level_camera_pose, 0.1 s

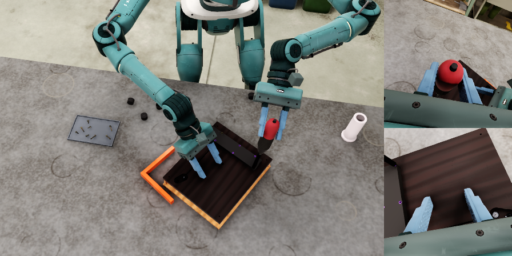R 55 1004 513, 44 78 -44, -71 0 -71, 56. L 198 826 514, -19 54 -82, -98 -9 17, 33. Base. Camera 1830, 0 84 54, 100 0 0
R514751378544578456429500429056 L550707379481554418402491517033 B500500500

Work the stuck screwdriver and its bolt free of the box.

R513755378542580457429500430056 L549707378482555418402493517011
